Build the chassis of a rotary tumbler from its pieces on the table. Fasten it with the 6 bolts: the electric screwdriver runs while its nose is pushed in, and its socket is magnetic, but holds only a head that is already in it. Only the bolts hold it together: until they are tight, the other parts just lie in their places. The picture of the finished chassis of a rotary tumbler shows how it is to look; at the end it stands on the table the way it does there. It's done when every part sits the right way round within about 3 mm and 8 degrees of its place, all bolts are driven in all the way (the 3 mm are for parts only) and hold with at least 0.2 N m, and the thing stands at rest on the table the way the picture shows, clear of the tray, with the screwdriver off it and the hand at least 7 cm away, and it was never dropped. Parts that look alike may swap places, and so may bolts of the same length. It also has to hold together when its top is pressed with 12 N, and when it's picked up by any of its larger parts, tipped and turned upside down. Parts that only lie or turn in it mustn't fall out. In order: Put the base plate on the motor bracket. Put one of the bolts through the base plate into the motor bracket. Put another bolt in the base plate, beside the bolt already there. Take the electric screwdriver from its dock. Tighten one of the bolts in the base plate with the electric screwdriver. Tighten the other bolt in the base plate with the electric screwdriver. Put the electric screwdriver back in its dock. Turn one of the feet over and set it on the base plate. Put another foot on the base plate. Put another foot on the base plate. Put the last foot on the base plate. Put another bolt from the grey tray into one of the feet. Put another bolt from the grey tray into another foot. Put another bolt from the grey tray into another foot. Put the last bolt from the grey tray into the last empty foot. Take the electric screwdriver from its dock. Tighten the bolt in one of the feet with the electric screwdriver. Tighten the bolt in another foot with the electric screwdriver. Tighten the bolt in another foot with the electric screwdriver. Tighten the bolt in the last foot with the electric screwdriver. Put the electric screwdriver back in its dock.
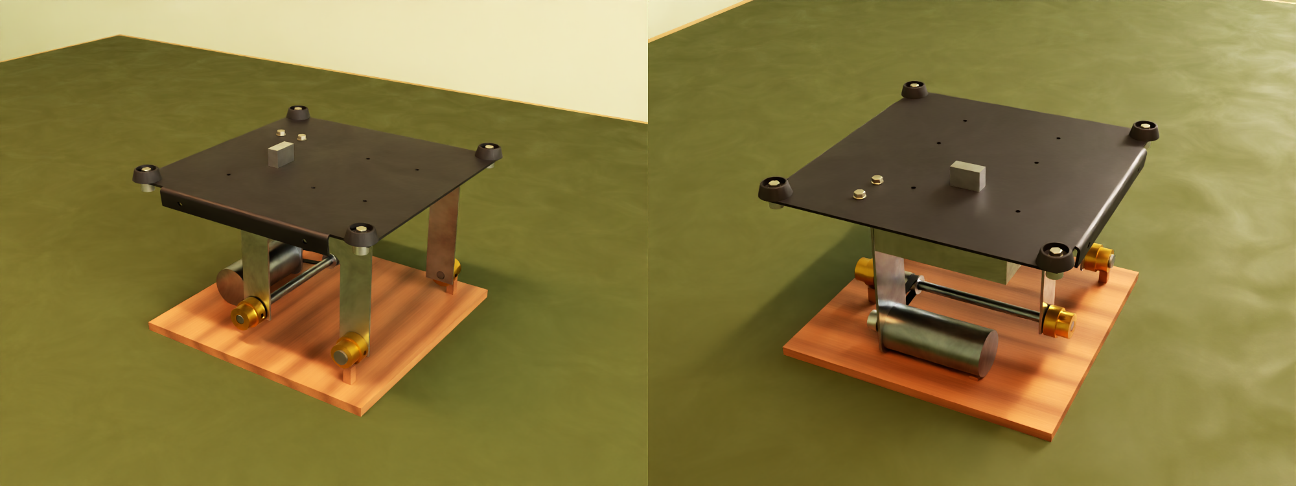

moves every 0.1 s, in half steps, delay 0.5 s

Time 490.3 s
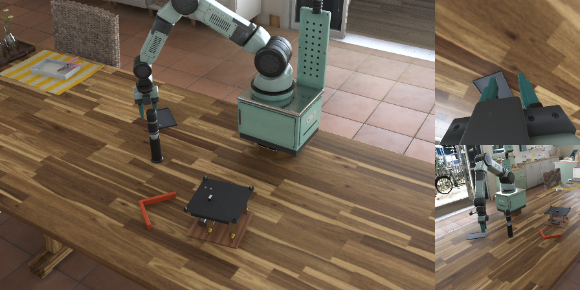C536 R419803720499600503402500481042e467678716

R500508500500498500500
R500502500
hold
hold
hold
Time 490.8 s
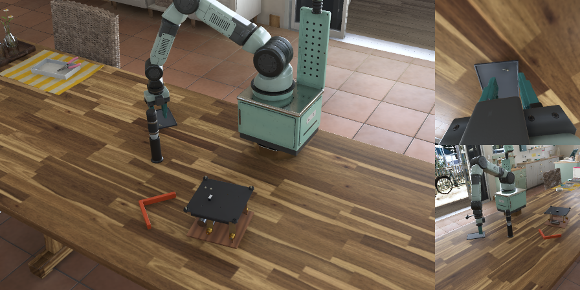C536 R426812730498600503409500459042e468682725

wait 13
R500504500500500500478
R500512500
R501518502
R499518502
R499518502
R500516500
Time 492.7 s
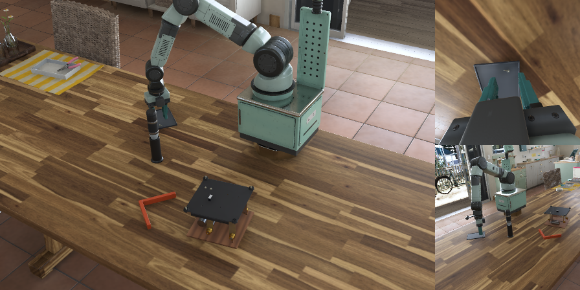C536 R426813730498600503409500458042e467683726

R500512500
R500508500
R500506500
R498504499
R498504499
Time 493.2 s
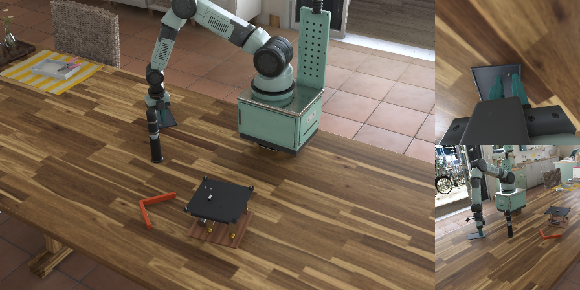C536 R426817730498600503409500458020e466686726

hold
hold
hold
hold
R500500500500500500495
